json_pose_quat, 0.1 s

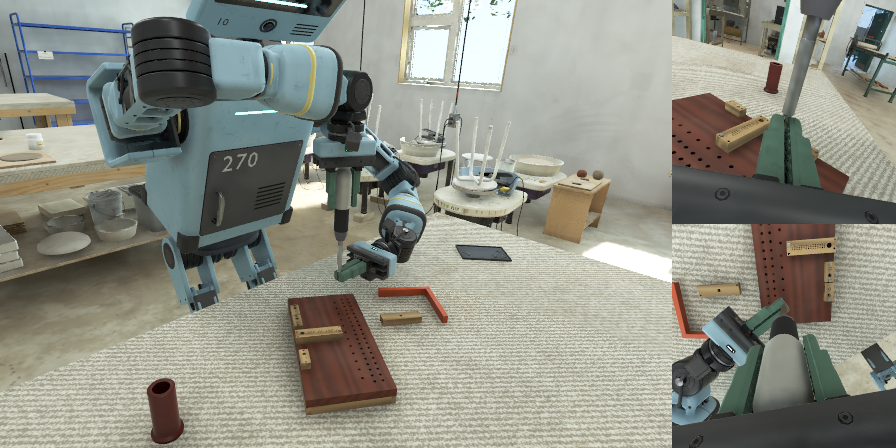R 382 0 1048, 0 0 -100, -41 -91 0, 35. L 383 8 880, 0 -100 -4, -100 0 0, 3. Base. Camera 907 -564 1303, -64 67 -37, 71 70 4
{"right": {"position": [0.382, 0.000, 1.048], "rotation": [0.001, 0.977, -0.211, 0.002], "gripper": 0.035}, "left": {"position": [0.383, 0.008, 0.880], "rotation": [0.489, 0.510, -0.512, 0.488], "gripper": 0.003}, "base": [0.000, 0.000, 0.000]}

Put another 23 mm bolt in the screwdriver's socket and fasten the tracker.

{"right": {"position": [0.383, -0.001, 1.046], "rotation": [0.000, 0.977, -0.211, 0.000], "gripper": 0.001}, "left": {"rotation": [0.490, 0.510, -0.511, 0.489], "gripper": 0.005}}
